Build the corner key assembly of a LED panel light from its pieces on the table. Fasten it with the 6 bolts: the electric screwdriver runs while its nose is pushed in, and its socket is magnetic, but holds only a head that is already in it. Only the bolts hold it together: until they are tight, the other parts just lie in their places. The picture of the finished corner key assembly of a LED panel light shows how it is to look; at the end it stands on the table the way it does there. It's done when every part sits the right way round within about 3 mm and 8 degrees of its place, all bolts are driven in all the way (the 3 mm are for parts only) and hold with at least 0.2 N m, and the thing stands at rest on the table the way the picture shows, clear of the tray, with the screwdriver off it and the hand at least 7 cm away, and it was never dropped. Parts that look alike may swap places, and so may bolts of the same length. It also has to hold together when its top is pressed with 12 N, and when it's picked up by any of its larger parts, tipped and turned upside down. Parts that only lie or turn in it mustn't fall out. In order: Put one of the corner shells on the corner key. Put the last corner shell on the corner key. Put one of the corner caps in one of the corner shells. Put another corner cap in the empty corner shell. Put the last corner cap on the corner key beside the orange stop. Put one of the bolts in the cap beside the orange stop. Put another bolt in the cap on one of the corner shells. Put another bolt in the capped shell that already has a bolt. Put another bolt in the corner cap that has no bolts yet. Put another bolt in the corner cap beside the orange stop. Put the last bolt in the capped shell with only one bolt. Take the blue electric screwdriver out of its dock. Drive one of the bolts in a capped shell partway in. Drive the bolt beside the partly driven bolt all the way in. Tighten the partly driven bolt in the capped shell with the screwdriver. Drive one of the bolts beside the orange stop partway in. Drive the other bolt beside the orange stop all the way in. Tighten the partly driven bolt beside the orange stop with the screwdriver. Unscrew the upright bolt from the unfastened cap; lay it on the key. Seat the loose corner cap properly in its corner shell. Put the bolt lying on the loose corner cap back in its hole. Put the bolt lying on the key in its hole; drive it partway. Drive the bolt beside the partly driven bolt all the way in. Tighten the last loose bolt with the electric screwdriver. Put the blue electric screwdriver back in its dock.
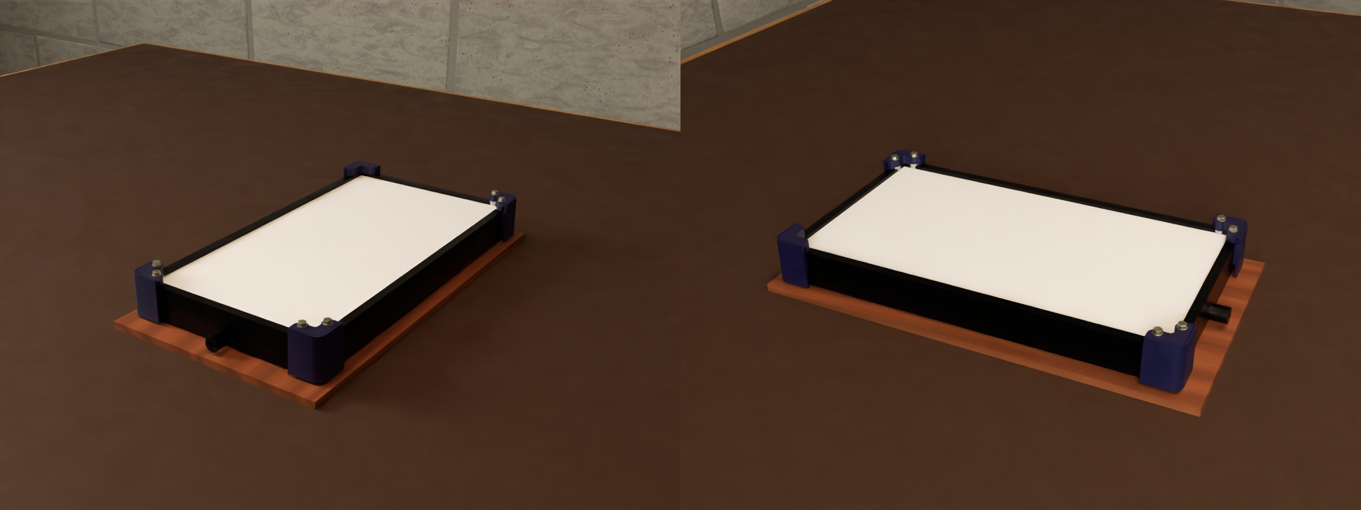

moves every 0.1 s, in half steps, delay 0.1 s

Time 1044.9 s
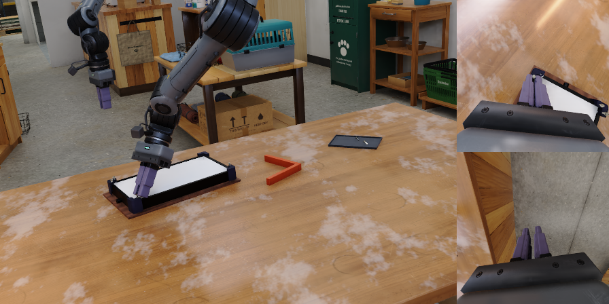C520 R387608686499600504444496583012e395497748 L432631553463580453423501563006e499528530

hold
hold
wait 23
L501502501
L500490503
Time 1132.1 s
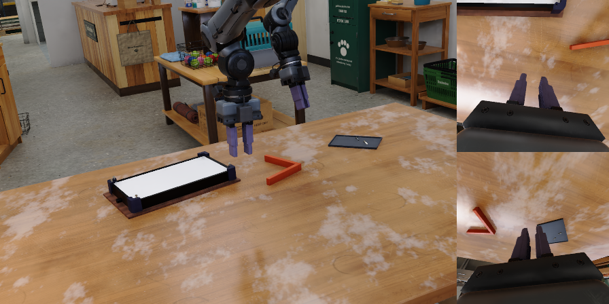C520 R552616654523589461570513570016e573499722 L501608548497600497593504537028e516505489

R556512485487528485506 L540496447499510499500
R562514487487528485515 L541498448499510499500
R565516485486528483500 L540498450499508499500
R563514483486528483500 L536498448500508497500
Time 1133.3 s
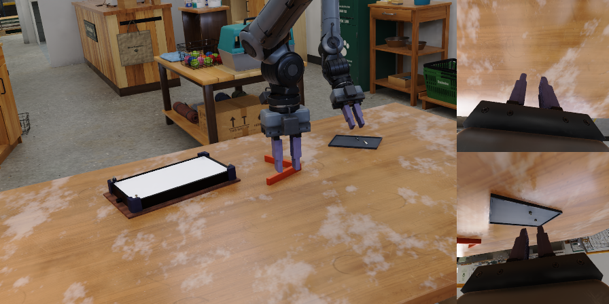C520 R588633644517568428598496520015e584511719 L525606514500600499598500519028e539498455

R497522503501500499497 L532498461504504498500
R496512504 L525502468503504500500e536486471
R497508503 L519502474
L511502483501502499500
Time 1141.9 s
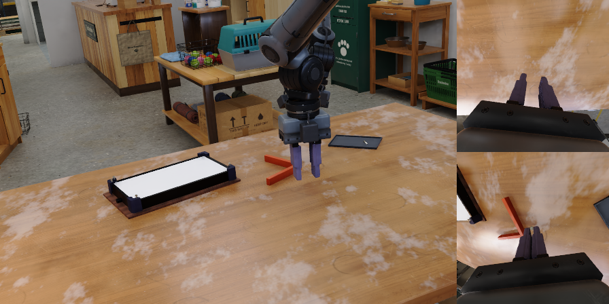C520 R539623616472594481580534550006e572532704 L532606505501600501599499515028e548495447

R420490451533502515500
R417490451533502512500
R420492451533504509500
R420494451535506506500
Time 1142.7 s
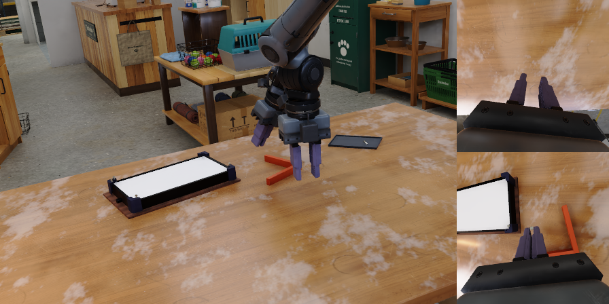C520 R503620594462588529580515559006e551552660 L532607505501600501599498515028e548495447

R425502453527508490500
R443516464522506491500
R466532478513504495500
R484540490506502497500 L501500501
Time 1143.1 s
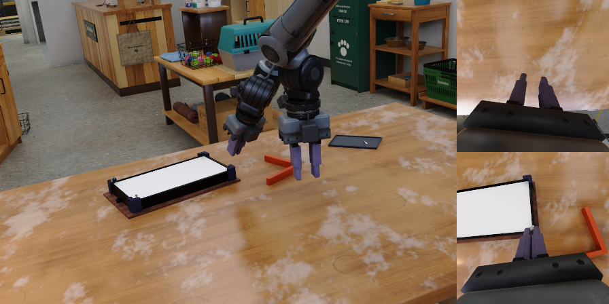C520 R489623585470583548583498555006e545551637 L532606505501600501599499515028e548495447

R496534499
R500522500
R500512500
R500508500
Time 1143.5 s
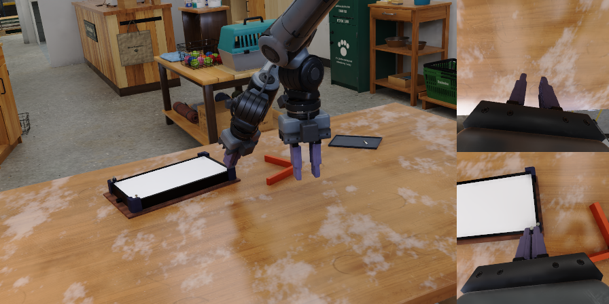C520 R488629584471582549584497555006e545551633 L532606505501600501599498515028e548495447

R500504500
hold
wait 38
R500502500
hold
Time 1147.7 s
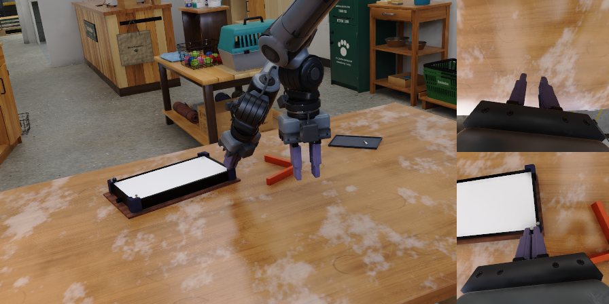C520 R488630584471582549584497555006e545551633 L532606505501600501599498515028e548495447

R503504497
R504506498
R503506500
hold
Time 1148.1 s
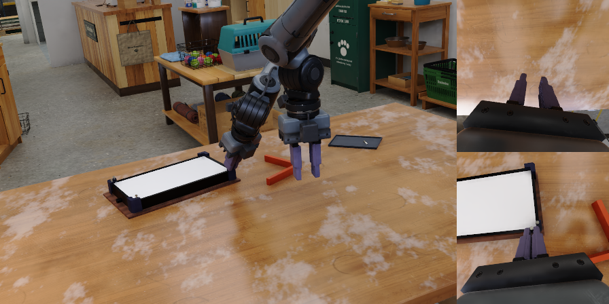C520 R488631584471582549584497555006e545551633 L532606505501600501599498515028e548495447

R500502500
R500504500
hold
R503504500
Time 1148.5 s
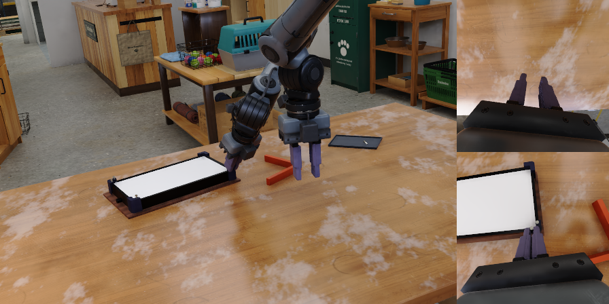C520 R488632584471582549584497555006e545551633 L532606505501600501599498515028e548495447

hold
R501502499
hold
hold
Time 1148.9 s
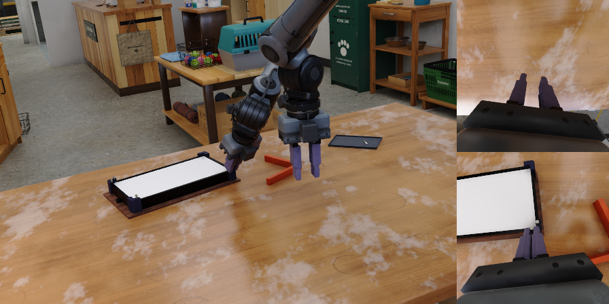C520 R488632584471582549584497555006e545551632 L532606505501600501599498515028e548495447

hold
hold
hold
hold
hold
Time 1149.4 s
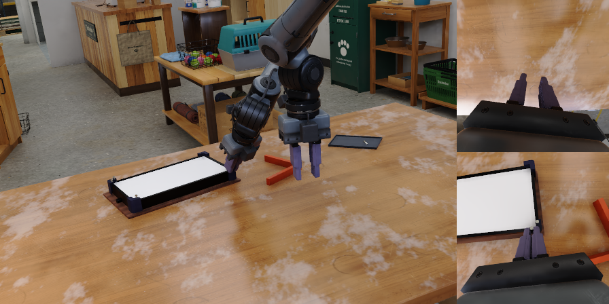C520 R488632584471582549584497555006e545551632 L532606505501600501599498515028e548495447

hold
hold
hold
hold
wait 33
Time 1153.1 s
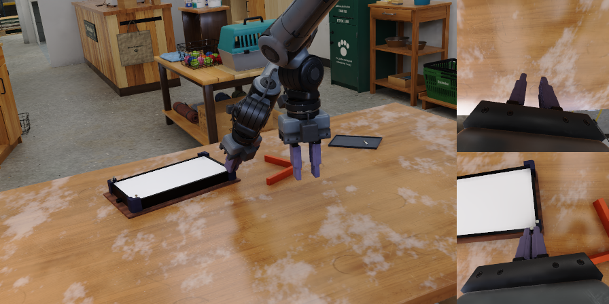C520 R488632584471582549584497555006e545551632 L532606505501600501599498515028e548495447

hold
hold
hold
hold
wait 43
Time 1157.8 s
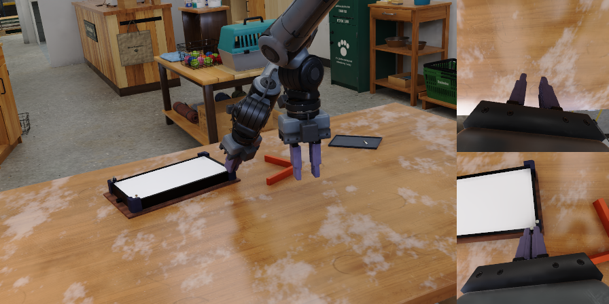C520 R488632584471582549584497555006e545551632 L532606505501600501599498515028e548495447

hold
hold
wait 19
R501500501500500500506
hold
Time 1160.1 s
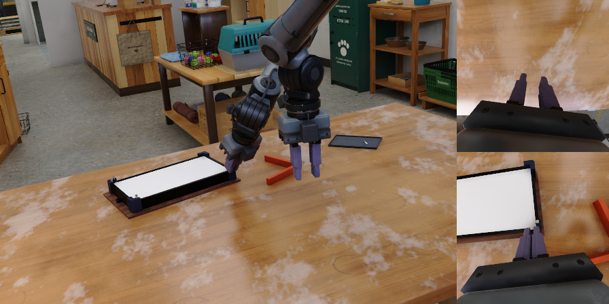C520 R488632584471582549584497555006e545551632 L532606505501600501599498515028e548495447

hold
hold
R500498500
R499486499
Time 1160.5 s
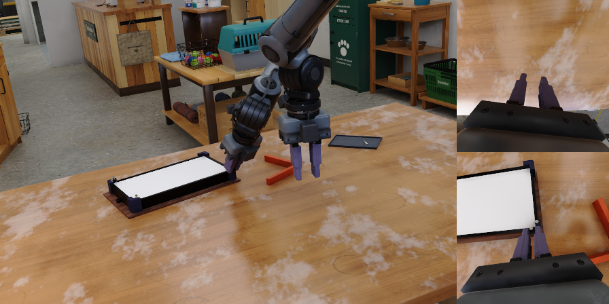C520 R488632584471582549584497555012e545551633 L532606505501600501599498515028e548495447

R500470500
R516462512493498502500
R537462525486496503500
R562482540480494503500
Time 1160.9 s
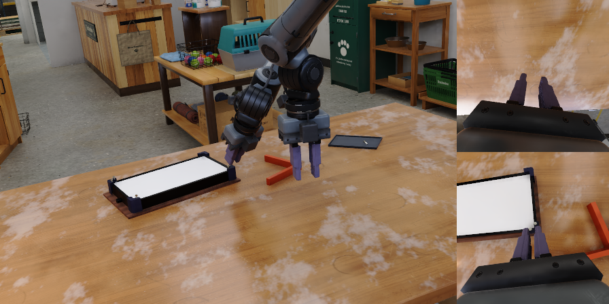C520 R492624586469585544583501556012e547552643 L532606505501600502599498515028e548495447

R577504544472494503500
R583512544469494501500
R584512542467494499500
R586510541467494496500
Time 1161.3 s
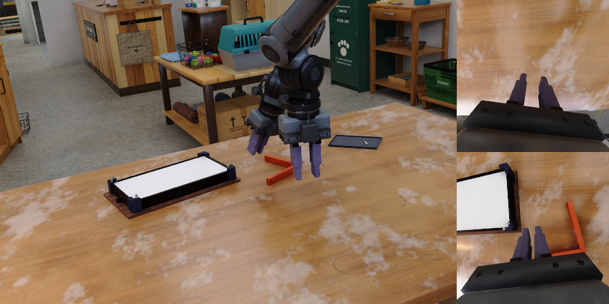C520 R510625595467592522580515558012e559553668 L532606505501600502599498515028e549495447

R589510543467496494500
R589510543467498491500e592478589
R587510542469498489500
R587506542469498487500
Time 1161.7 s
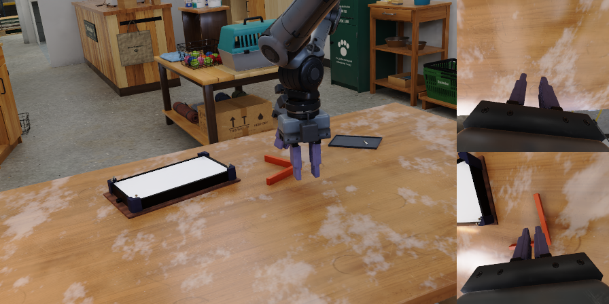C520 R527627603472596501580523556012e572549684 L532606505501600502599498515028e549495447

R584504542469498484500
R583504541470500482500
R580502538471500481500
R579500537471502478500
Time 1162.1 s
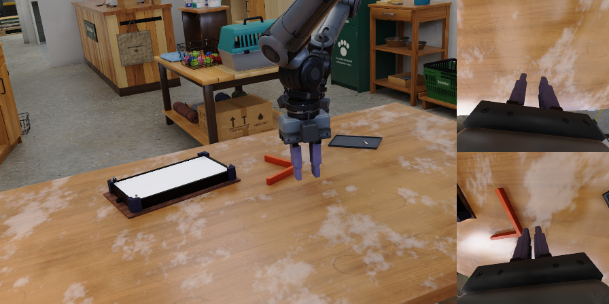C520 R548627613485596475583526550012e593536702 L532606505501600502599498515028e549495447

R580498538473504477500
R581498539473504477500
R579500539474504475500
R576500537477504475500
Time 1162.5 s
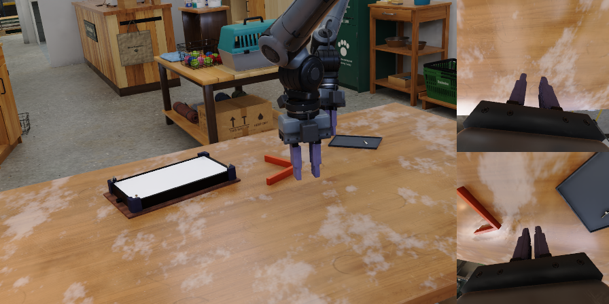C520 R565627622501590456588520542012e596523712 L532606505501600502599498515028e549495447

R573498534477504475500
R570498531477506475500
R567496531478506474500
R566498533480506472500
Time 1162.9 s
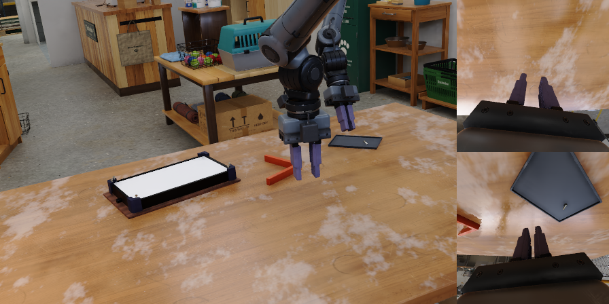C520 R581626629515580441593509536012e596514717 L532606505501600502599498515028e548495447

R559504531482508472500
R546524525485506478500
R533544515488504486500
R517544505
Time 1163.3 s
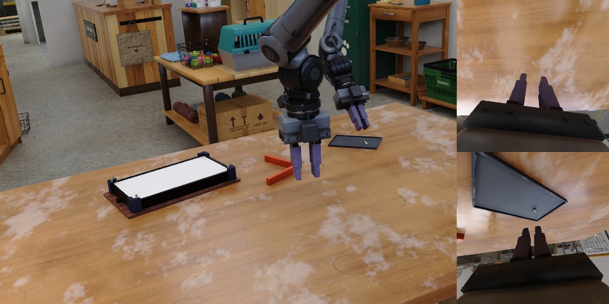C520 R591632635524569432595497531012e597516716 L532606505501600501599498515028e548495447

R506532503500500497500
R499518501
R497510500
R500506500
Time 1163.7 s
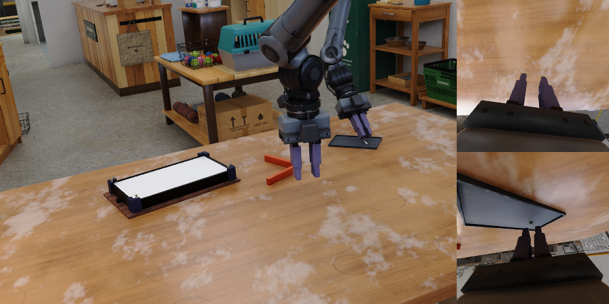C520 R592636635525568431595496531012e597520714 L532606505501600501599498515028e548495447

hold
R500502500
hold
hold
hold
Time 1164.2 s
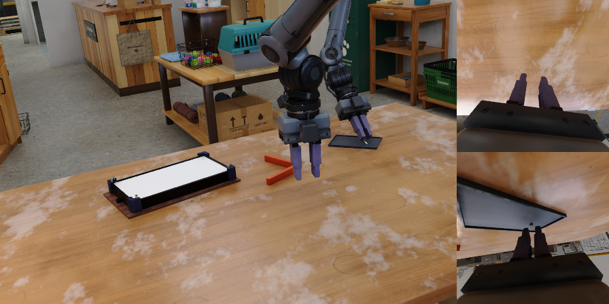C520 R592637635525569432595496531012e597521713 L532606505501600501599498515028e548495447

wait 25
R501506499
R501510499
R501508499
R500506500
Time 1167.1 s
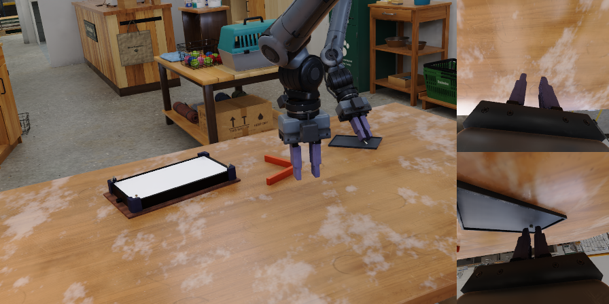C520 R592638635525568432595496531012e598522713 L532606505501600501599498515028e548495447

R500506500
hold
hold
R500500500500500500497
hold
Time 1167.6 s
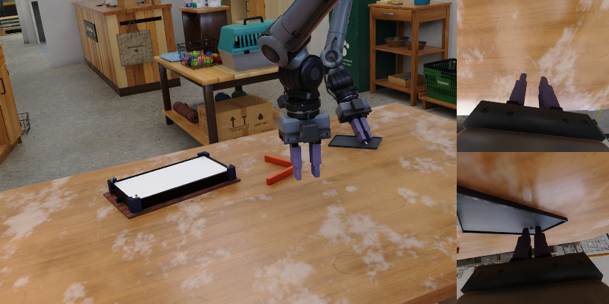C520 R592639635525568432595496531012e598523712 L532606505501600501599498515028e548495447

hold
R500500500500500500497
hold
hold
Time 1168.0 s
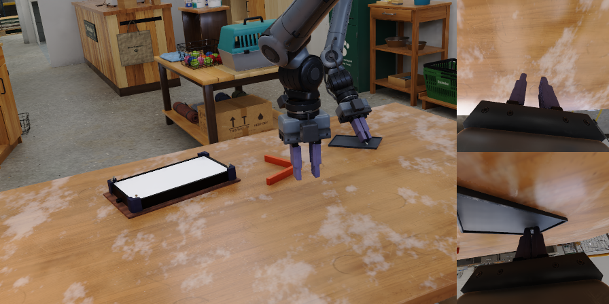C520 R592639635525568432595496531006e598523712 L532606505501600501599498515028e548495447

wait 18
R500498500
R500484500
R501464499
R500440500
R500418500
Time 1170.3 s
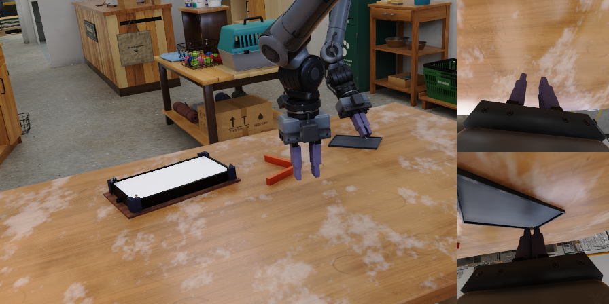C520 R592631635525569432595496531006e597516716 L532606505501600501599498515028e548495447

R500410500
R501412501
R501432501
R500456500
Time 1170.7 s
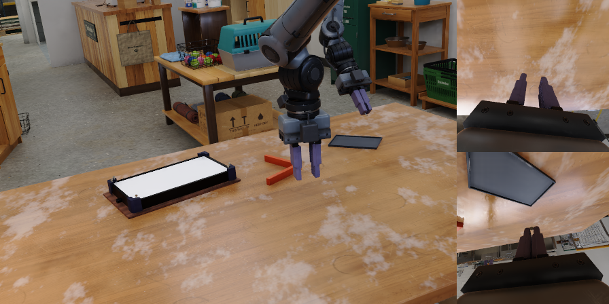C520 R592613635525569432595496531006e592500723 L532606505501600502599498515028e548495447

R500478497
R501494499
hold
hold
